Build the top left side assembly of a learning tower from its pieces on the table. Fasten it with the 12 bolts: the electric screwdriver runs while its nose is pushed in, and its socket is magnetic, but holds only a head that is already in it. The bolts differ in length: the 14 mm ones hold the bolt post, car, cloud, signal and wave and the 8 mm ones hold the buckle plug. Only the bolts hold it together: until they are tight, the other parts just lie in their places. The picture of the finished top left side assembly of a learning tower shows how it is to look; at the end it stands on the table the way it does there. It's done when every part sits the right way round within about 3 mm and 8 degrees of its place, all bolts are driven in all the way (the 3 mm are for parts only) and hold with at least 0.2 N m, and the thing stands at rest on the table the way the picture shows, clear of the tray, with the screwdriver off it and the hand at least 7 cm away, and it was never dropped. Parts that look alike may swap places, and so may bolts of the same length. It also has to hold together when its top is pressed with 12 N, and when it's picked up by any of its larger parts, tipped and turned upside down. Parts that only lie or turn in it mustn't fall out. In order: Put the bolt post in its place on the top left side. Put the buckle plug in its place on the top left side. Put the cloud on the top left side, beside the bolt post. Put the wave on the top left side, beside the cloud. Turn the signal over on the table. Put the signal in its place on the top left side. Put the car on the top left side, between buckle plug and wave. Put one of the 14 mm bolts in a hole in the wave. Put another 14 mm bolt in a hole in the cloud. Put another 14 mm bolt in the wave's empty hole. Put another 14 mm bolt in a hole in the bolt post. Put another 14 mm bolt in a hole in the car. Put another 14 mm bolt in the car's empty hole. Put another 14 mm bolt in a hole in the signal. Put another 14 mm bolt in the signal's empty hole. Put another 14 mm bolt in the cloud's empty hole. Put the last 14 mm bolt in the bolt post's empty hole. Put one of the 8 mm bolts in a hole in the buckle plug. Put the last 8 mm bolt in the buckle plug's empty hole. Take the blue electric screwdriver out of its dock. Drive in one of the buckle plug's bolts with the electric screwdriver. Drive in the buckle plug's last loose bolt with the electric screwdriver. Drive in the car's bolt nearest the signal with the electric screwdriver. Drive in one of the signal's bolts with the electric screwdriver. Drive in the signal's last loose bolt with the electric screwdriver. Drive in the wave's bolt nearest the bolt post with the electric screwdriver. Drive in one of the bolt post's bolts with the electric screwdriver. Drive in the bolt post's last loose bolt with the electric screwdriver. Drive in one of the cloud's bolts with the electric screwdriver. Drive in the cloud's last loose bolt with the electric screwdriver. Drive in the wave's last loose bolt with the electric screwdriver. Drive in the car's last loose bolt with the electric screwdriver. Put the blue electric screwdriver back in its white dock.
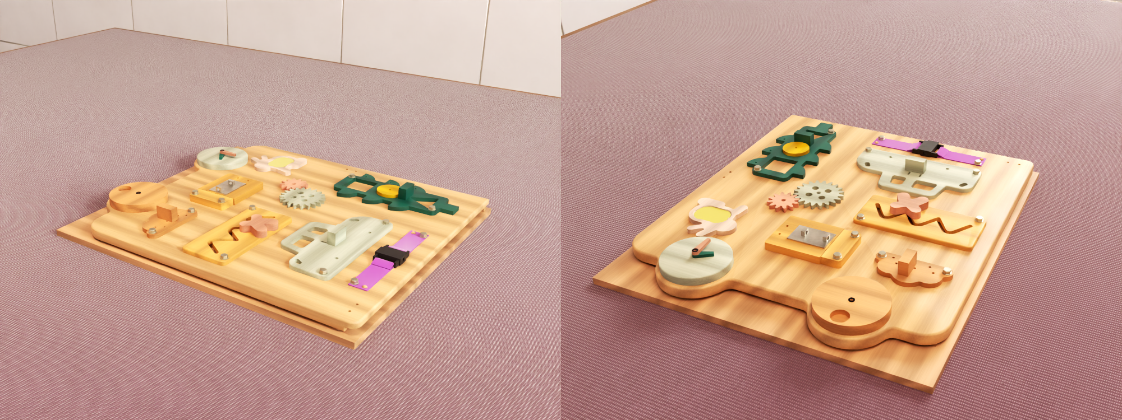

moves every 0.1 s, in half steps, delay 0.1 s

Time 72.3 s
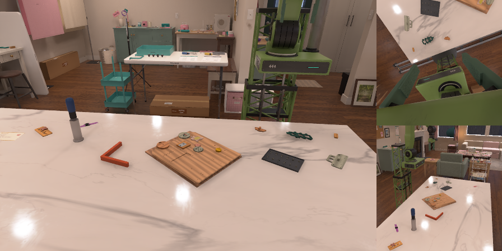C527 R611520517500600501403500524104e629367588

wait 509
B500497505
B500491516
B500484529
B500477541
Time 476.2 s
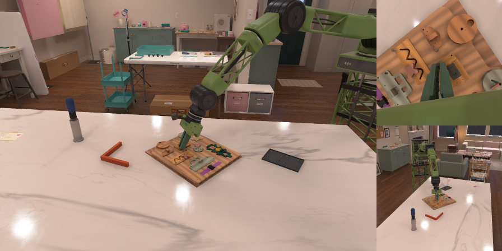C527 R493645474462591484461500592006e599514520

hold
hold
hold
hold
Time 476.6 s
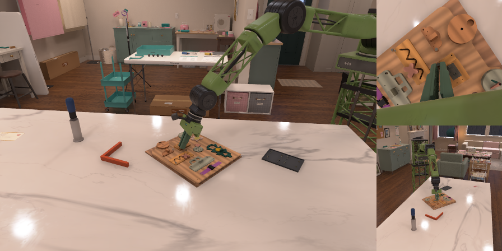C527 R493645474462591484461500592006e599514520

hold
hold
hold
hold
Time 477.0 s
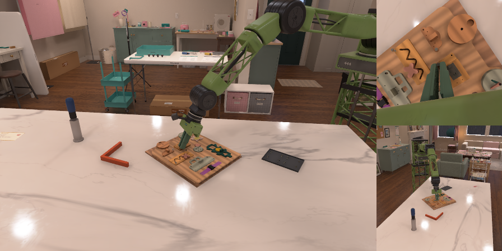C527 R493645474462591484461500592006e599514520

hold
hold
hold
hold
hold
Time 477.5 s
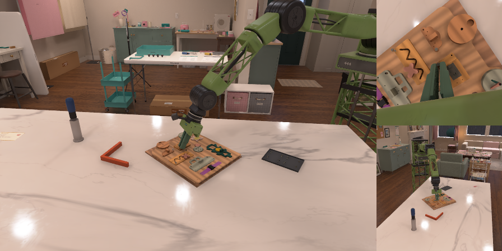C527 R493645474462591484461500592006e599514520

hold
hold
hold
hold
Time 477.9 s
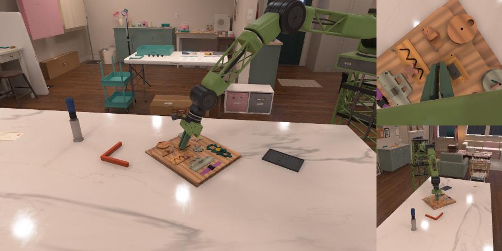C527 R493645474462591484461500592006e599514520

hold
hold
hold
hold
hold
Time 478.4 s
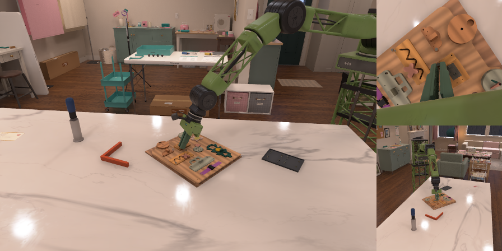C527 R493645474462591484461500592006e599514520

hold
hold
R500502500
R500498500
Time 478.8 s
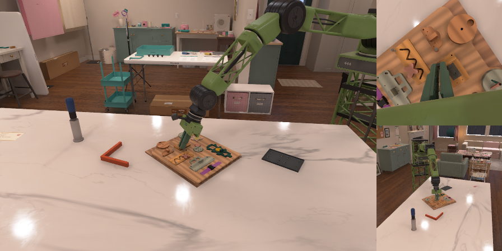C527 R493645474462591484461500592006e599514520

hold
R500500500500500500515
R500500500500500500504
R500498500
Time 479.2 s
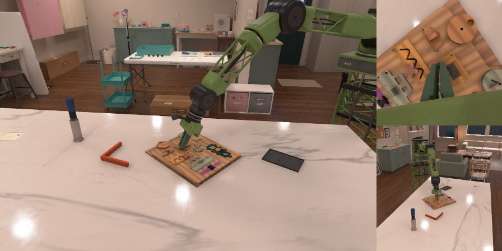C527 R493645474462591484461500592010e599514520

R500492500
R502480499
R508464497498502497500
R518460498494508492500
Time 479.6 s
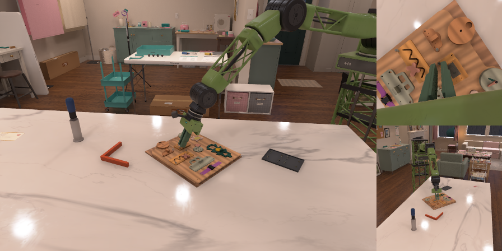C527 R493641474463591484462501592010e599510520

R538468499489516481500
R559478499483524471500
R579490500477532462500
R590498502471538457500
